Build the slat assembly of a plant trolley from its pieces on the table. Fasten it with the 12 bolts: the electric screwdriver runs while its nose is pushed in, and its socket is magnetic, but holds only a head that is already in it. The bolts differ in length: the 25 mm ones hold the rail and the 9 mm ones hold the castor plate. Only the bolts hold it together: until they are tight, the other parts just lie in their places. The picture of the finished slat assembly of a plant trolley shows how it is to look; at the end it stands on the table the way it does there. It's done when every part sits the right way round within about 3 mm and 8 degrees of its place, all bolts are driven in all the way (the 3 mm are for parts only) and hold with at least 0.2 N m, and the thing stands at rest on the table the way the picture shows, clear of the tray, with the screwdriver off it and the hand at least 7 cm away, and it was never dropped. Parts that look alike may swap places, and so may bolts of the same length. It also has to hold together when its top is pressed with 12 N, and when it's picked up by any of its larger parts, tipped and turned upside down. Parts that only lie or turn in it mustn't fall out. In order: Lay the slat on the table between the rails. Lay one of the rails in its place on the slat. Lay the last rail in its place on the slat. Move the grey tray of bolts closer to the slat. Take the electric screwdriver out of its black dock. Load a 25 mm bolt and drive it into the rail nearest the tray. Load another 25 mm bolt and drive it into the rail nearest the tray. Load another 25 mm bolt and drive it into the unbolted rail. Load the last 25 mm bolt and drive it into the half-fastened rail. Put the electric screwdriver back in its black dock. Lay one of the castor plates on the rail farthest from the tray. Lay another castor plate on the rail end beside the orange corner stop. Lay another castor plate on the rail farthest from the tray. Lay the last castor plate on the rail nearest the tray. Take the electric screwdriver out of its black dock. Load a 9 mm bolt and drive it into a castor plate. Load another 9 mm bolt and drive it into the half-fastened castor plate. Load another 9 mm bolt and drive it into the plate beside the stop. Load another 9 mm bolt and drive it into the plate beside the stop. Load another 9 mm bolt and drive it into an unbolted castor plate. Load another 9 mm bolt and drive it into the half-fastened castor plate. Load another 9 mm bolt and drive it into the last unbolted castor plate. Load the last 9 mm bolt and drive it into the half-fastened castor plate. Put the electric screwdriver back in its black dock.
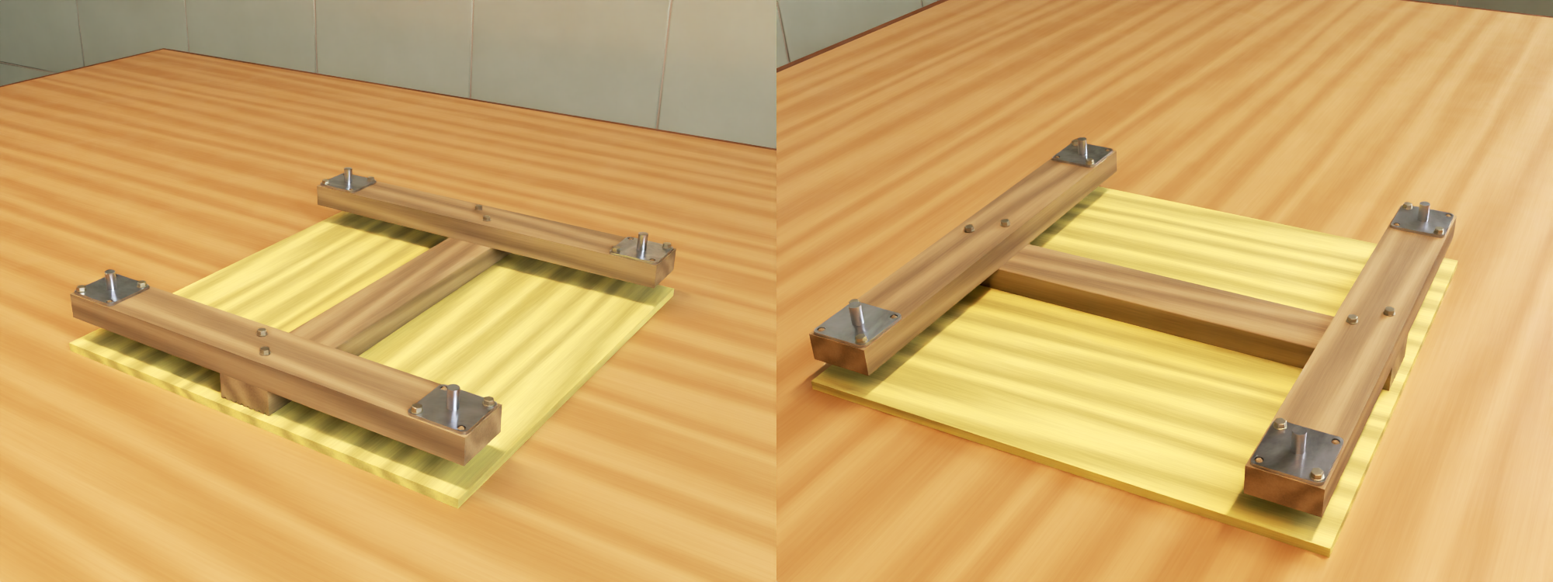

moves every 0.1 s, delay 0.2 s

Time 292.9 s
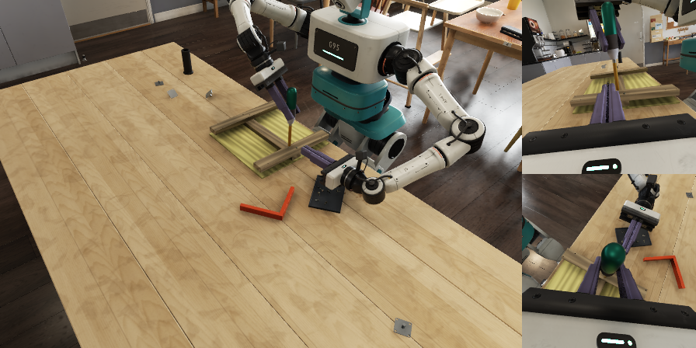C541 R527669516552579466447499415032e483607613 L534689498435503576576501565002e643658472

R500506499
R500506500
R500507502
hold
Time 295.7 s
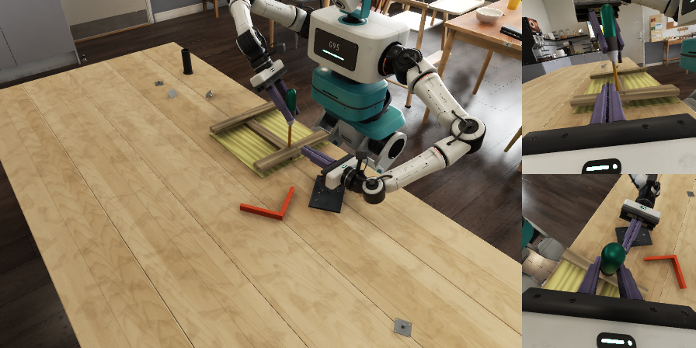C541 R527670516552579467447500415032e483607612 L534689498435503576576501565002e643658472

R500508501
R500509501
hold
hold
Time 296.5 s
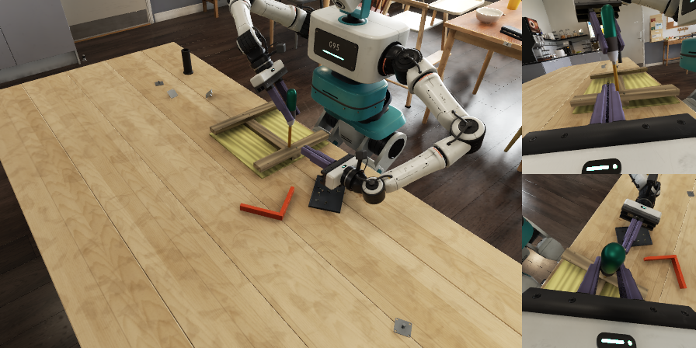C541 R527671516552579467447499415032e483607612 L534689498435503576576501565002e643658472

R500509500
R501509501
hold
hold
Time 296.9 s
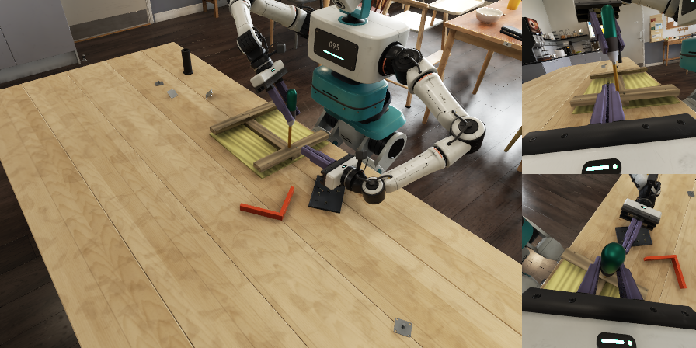C541 R527671516552579467447500415032e484607612 L534689498435503576576501565002e643658472

R500509501
hold
hold
hold
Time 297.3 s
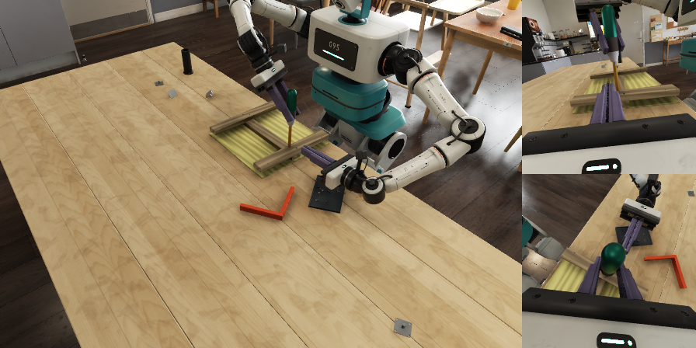C541 R527671516552579467447499415032e483607612 L534689498435503576576501565002e643658472

hold
hold
hold
hold
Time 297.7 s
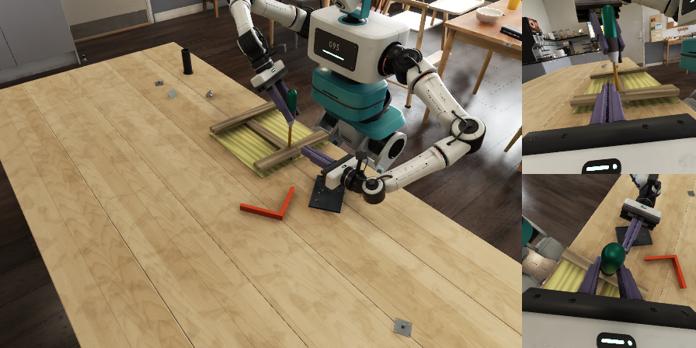C541 R527671516552579467447499415032e483607612 L534689498435503576576501565002e643658472

hold
hold
hold
hold
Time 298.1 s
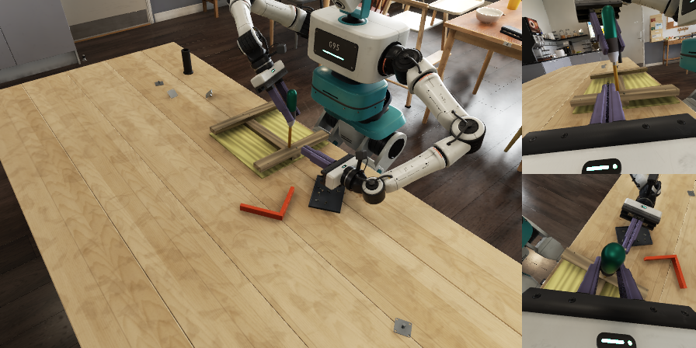C541 R527671516552579467447499415032e483607612 L534689498435503576576501565002e643658472

hold
hold
hold
hold
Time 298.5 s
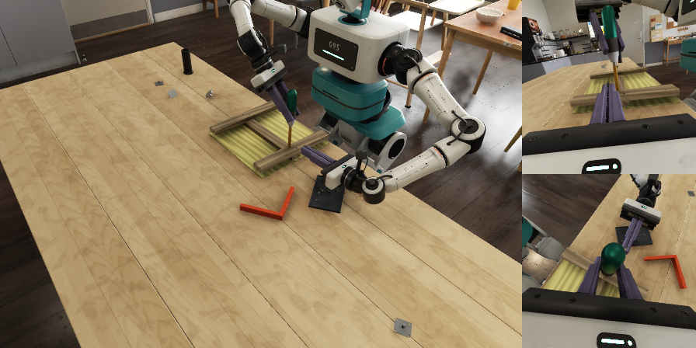C541 R527671516552579467447499415032e483607612 L534689498435503576576501565002e643658472

R500506501
R500503501501498500500
R501500501501497500500
R502498500501497500500
R502497500
R501497500500499500500
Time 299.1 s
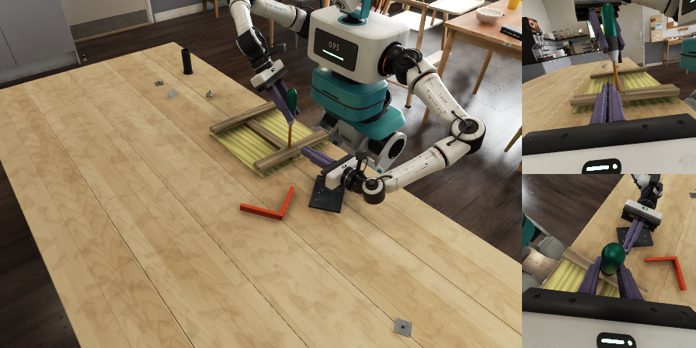C541 R527670516553579469449500414032e484607611 L534689498435503576576501565002e643658472

R501495501
R500493500
R500495500
hold
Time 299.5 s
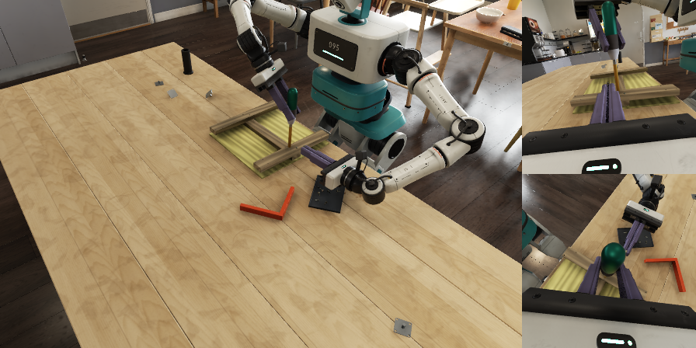C541 R528669516553579469450500413032e484607611 L534689498435503576576501565002e643658472

hold
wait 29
R500498500
R499492499500501500500 L496500505
R499485498500503500500 L491500511
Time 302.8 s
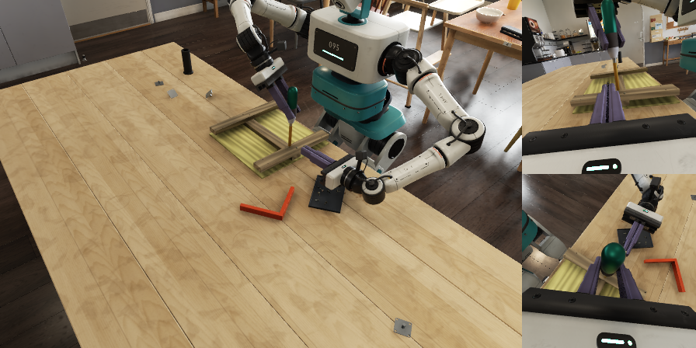C541 R528668516553579470450500413032e484607611 L534689498435503576576501565002e643658472

R499474494501509500500 L484500519e492501497
R498464489501514500500 L478501525
R497463486500516500500 L480501523
R497469486499516500500 L487503518
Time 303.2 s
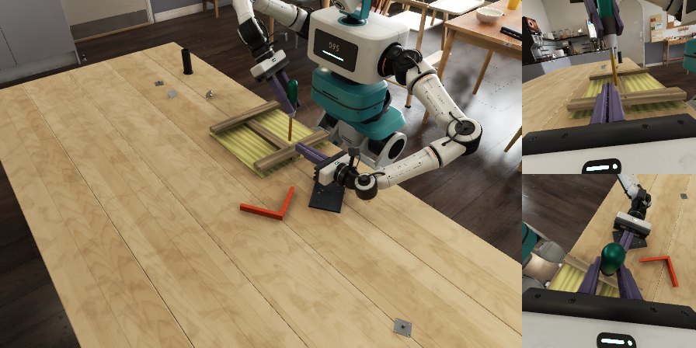C541 R527660514550580465442500418032e486603612 L529689504435503576576501565002e641658471

R497486490499511500500 L493503509
R498501495500505500500 L498501503
R498505498
hold
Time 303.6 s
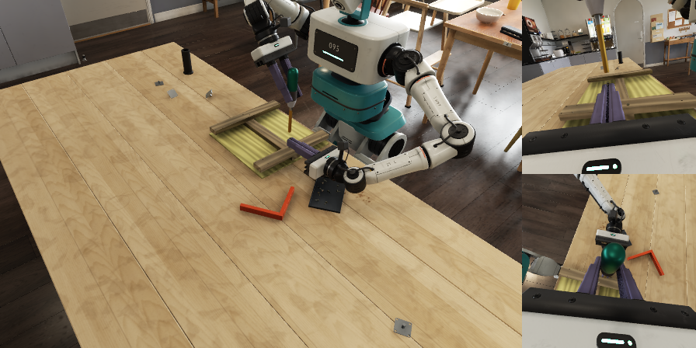C541 R526650509542580456427500431032e491595613 L524690510435503576576501565002e637661470

hold
R500499500
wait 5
R501500500
R503503499
R503505499
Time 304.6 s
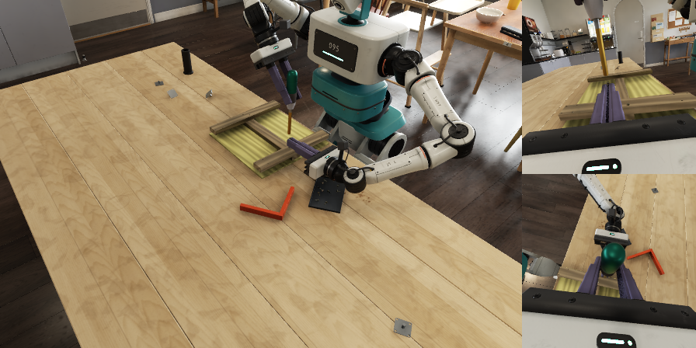C541 R526651508541580456427500432032e491596613 L524690510435503576576501565002e637661470

R501505499
R499503500
hold
R500500500
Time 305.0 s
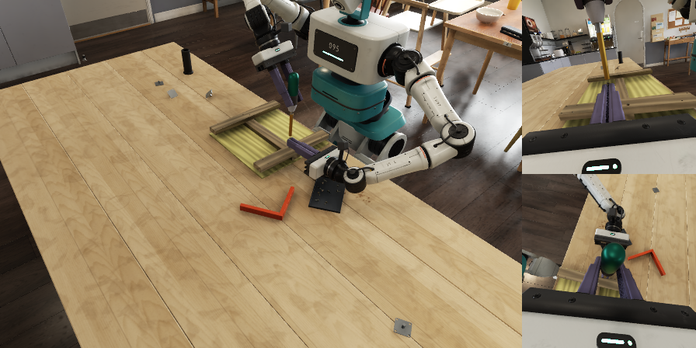C541 R527654508541580456427500432032e491596612 L524690510435503576576501565002e637661470

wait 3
R500500501
R500502501
R500504500
R500505500
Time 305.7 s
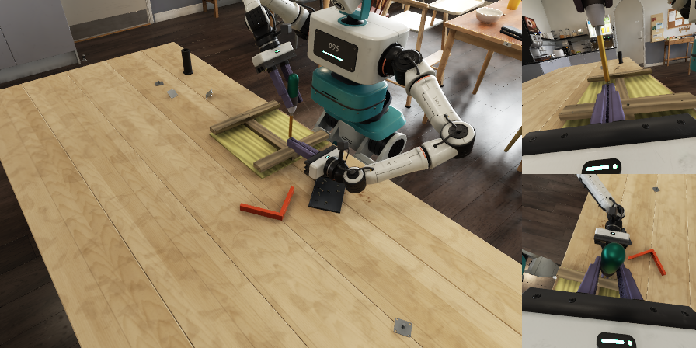C541 R527654508542580456427500432032e491596612 L524690510435503576576501565002e637661470

R500505501 L500499500
R500505501 L500498500501500500500
R499506501
R499507500
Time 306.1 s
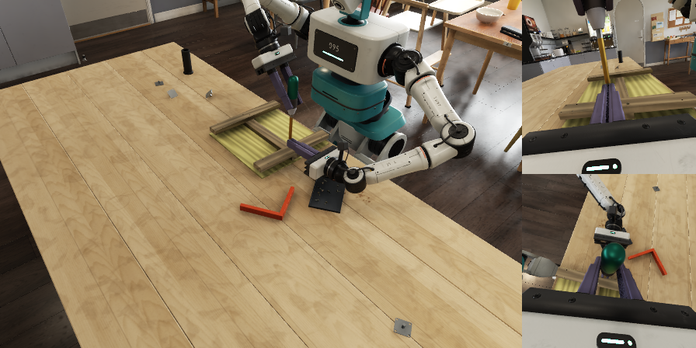C541 R526656508542579455427500432032e490597612 L524690510435504576576500565002e637661470

R499507500
R500506501
hold
hold
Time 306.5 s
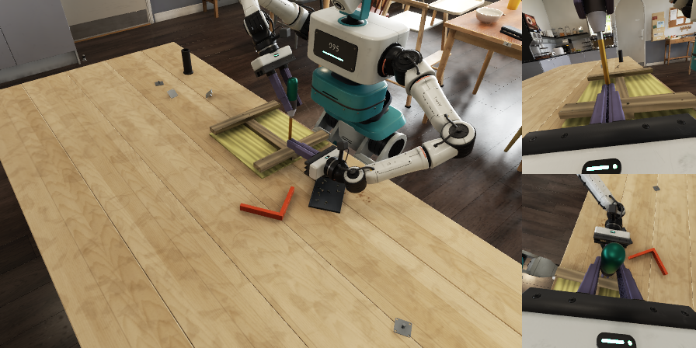C541 R526657508542579456427501432032e490598612 L524690510435504576576500565000e637661470

R500505500
R501506500
hold
R500504500
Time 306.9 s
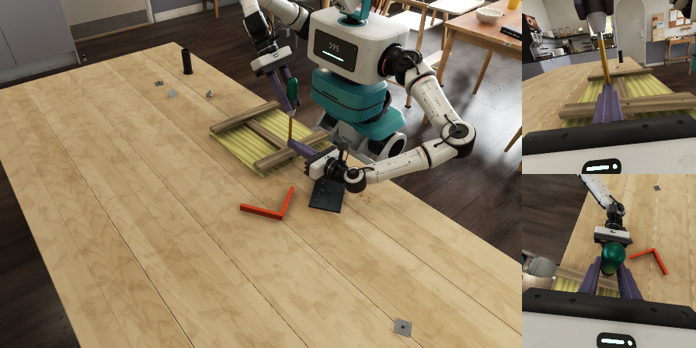C541 R526657508542579456427500432032e490597612 L524691510435504576576500565000e637661471

R500503499
R500500500
R500500499
R501499499
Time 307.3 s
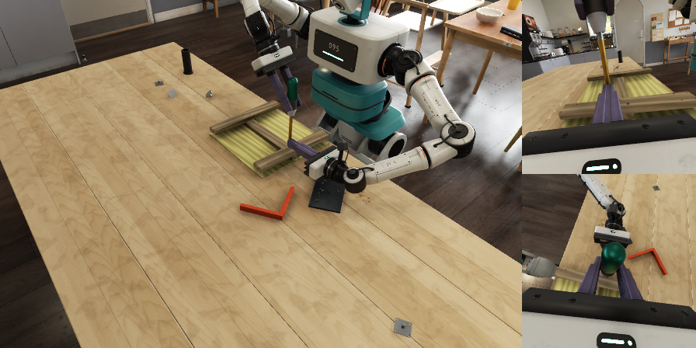C541 R526657508542579456427501432032e490597612 L524690510435504576576500565000e637661470

hold
L500499501
hold
R500501500
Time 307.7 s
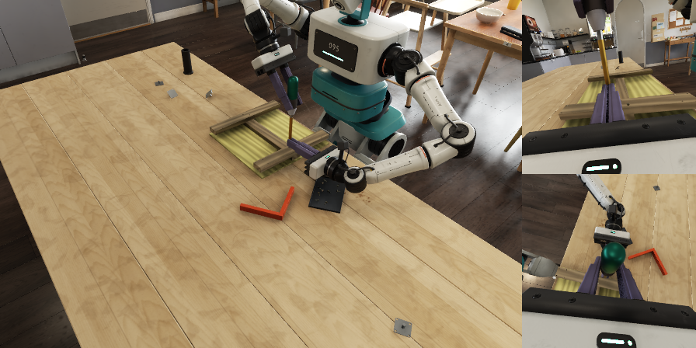C541 R526656507542580456427501432032e491597612 L524690510435503576576500565002e637661471

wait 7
L500499500500500501514
L500499500500500501511
hold
hold
hold
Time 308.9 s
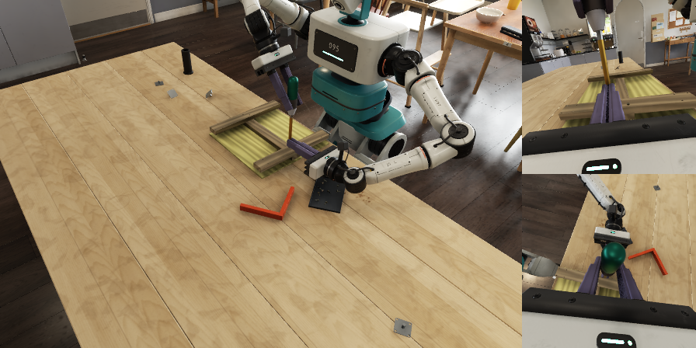C541 R526656507542580456427501432032e491597612 L524690510435503576576500565005e637661471

hold
hold
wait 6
R499500502 L500499499501500499500
R497500505 L501499497501499498500
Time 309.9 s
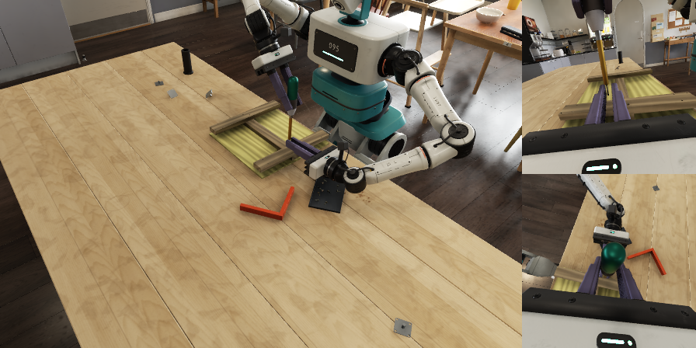C541 R526656507541580455427499432032e491597612 L524690510435503576576500565013e637661471

R492499513 L503501494502499493500
R487497521 L506503493505499487500
R482497530 L508503492507498480500
R479500537 L508504491509497473500
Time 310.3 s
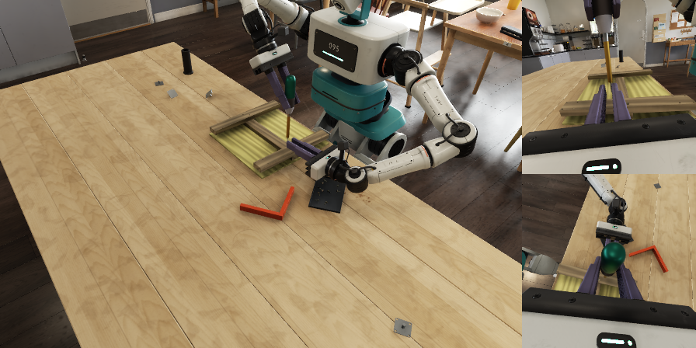C541 R523656513541580456427500432032e488597617 L525690508435507575574489566013e638659470

R477501542 L507505490510495470500
R474501544500500500500e490503545 L506505490511494468500e503482498
R473500545 L506504490511492468500
R473500544 L506505489510490468500
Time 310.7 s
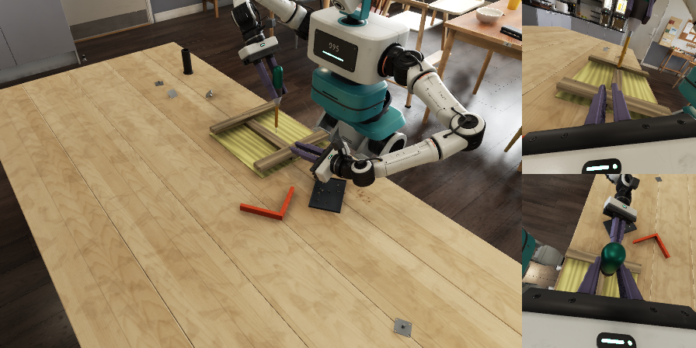C541 R513657531541579455427500432032e483598636 L528692504437525573556450566013e641651470

R474501543 L507506490510489469500
R476502542 L508505490509487469500
R477502541 L508505490509486470500
R477503539 L507505489509485471495
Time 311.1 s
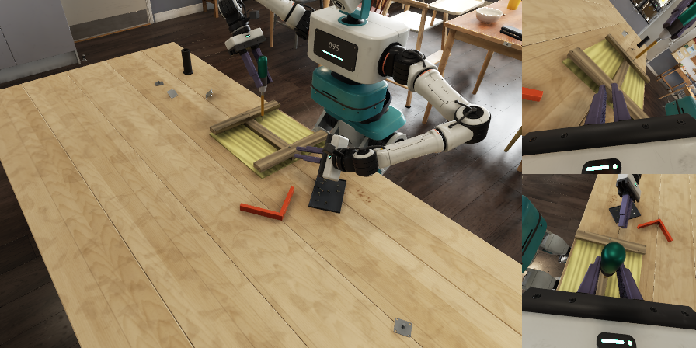C541 R503657548541579455427500432032e481602651 L531694499441542569519425563013e642647470

R480505534 L507505488508483471500
R484507527 L507505488507481471500e497486499
R490506518 L508505489506480472500
R495505509 L508505489506479473500
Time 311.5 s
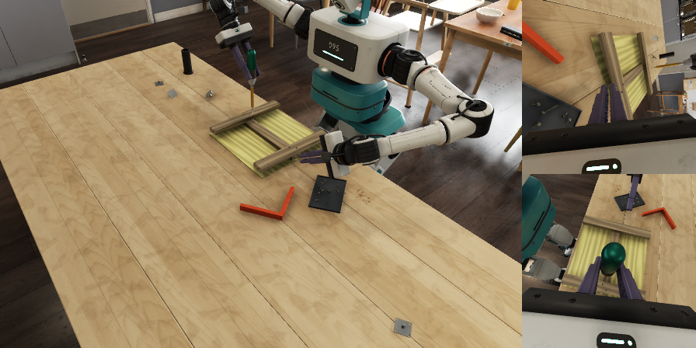C541 R494660564541579455427500432032e482609667 L534696494447560561469420552006e642643469

R498504503 L508505489505478474500
L508504488504477474500
L508505487503476475500
L508506487502474477500
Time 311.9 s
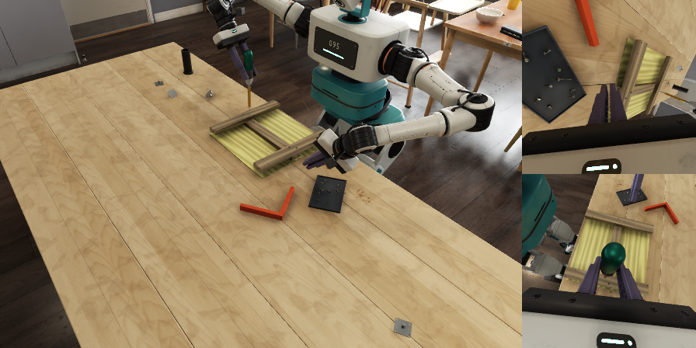C541 R492662568541579456427500432032e482611671 L538699488458577549422442524006e639636469

L508505488502473478500e492487500
L508505489501473479500
L507504489500472480500
R500498500 L507505489499472480500
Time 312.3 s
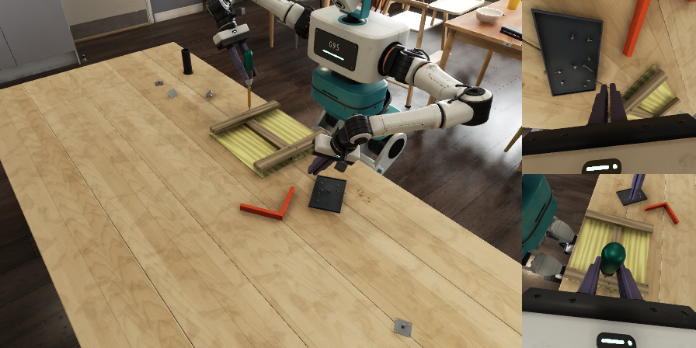C541 R492662568541579456427500432032e482612671 L541701483468587538405469491006e637633468

L506507490498474483500
L505508492497477486500
L504508495498483490500
L502505497499490494500
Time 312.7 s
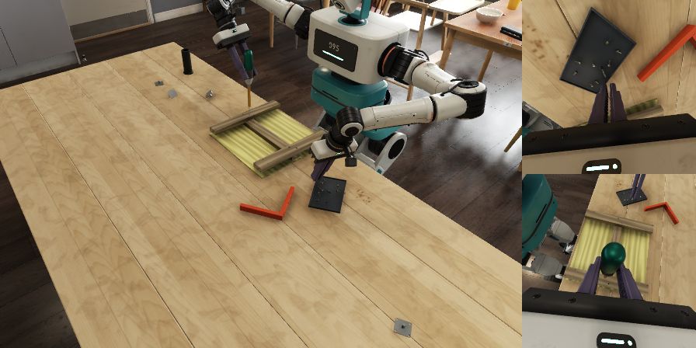C541 R492662568541579456427500432032e482612670 L544704479481595523414495450006e630627468

L502503498499495497500
hold
hold
hold
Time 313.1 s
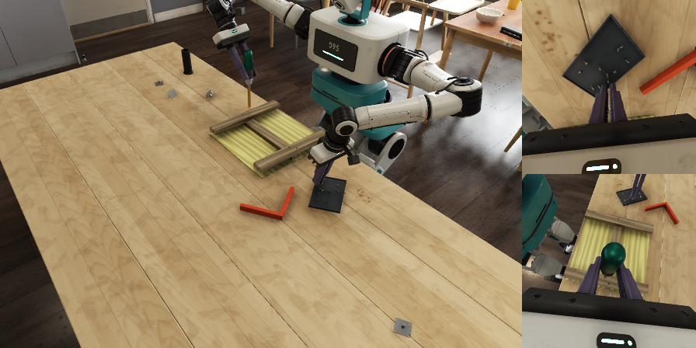C541 R492662568541579456427500432032e482612670 L545706478485597520419499442006e629626468

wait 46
L500501500
R499502500 L502504498
R499504499 L503507496
R500504499 L502507495
R500504500 L501506497
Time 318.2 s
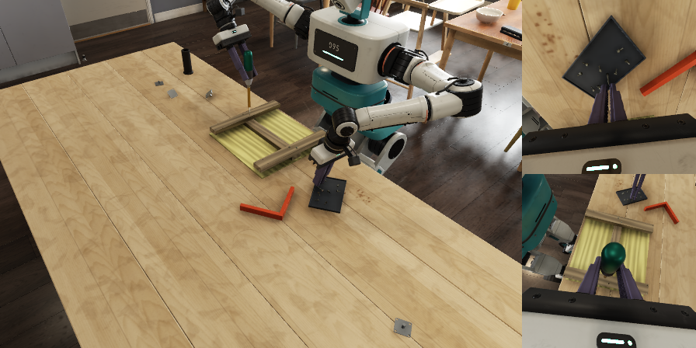C541 R492663568541579456427500432032e482612670 L546707477485597520419499442006e629627468

R500504500 L501506499
R500502500e501498500 L501505499
R499501500 L501503499e500497500
R499499499 L502501498500500500494
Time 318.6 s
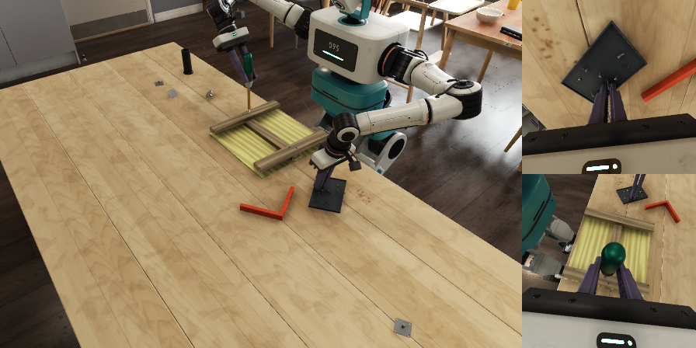C541 R492665568542579456427500432032e482613670 L546710476485597520419499442006e629628468

hold
hold
R501498500
R501498501
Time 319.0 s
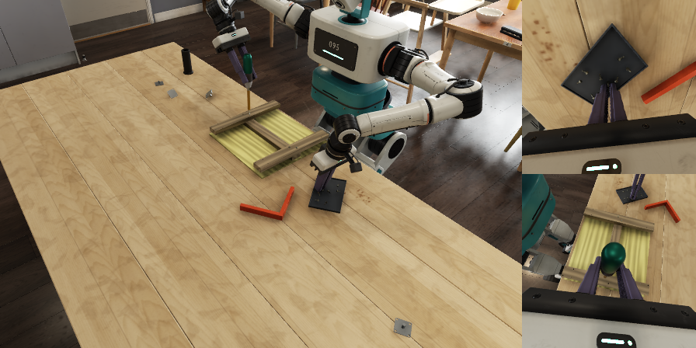C541 R491665567542579456427500432032e482612670 L547710475485597520419499442006e629627468

R500499502
R499500502
R499500501
R498500500
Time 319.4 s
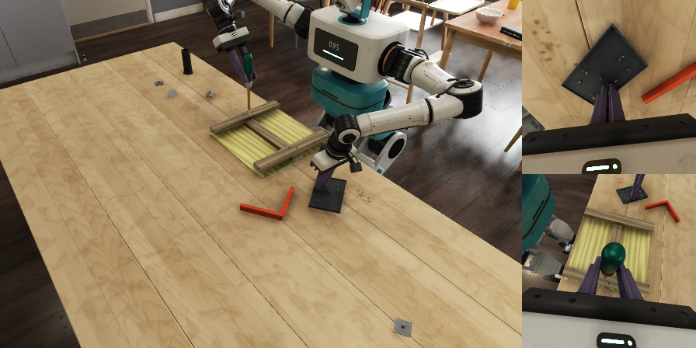C541 R491664568541579455427500432032e482612670 L547710475485597520419499442002e629627468

R499500499
R500500499
hold
R501500500
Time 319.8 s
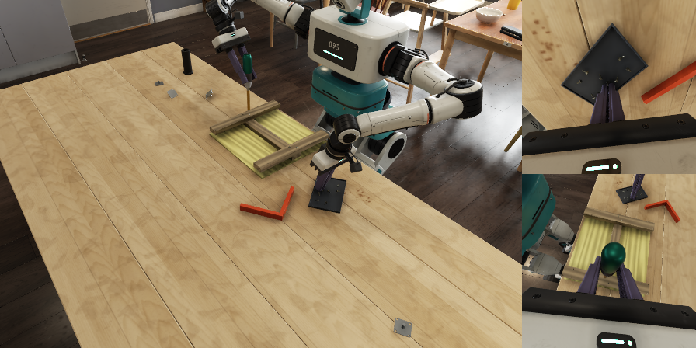C541 R491665568542579456427500432032e482612670 L547710475485597520419499442002e629627468

hold
hold
hold
hold
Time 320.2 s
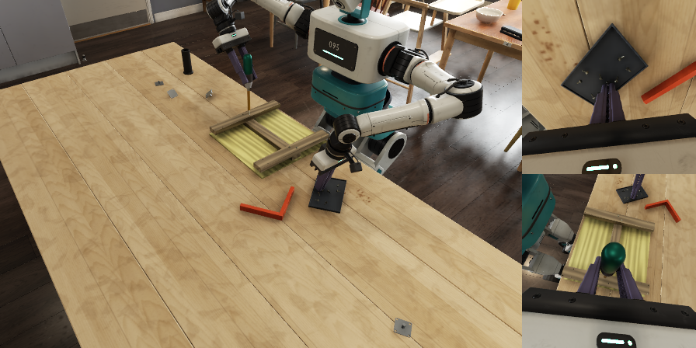C541 R491665567541579456427500432032e482612670 L547710475485597520419499442002e629627468

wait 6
R500501501 L499497501500502500500
R500503500 L499494502500505500500
R501506500 L497491505499511500500
R501507499 L495490509498518500500
R500506500 L492492513497527499500
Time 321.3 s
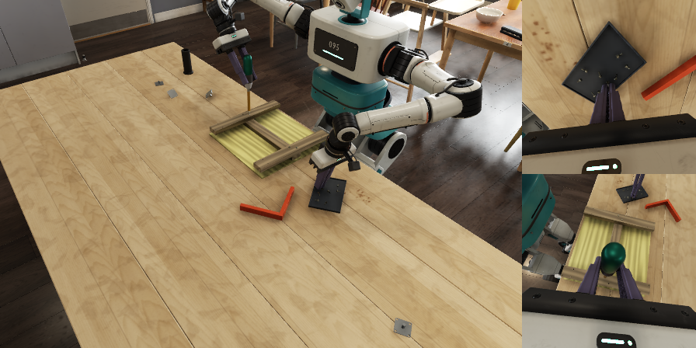C541 R492667567542579456427500432032e482613670 L546708476486597521414499449002e628627468

R499505501 L490495515497533499500
R499505501 L489498517499535499500
R500505501 L489501519500536499500
R499506500 L488504519501536499500e467498504
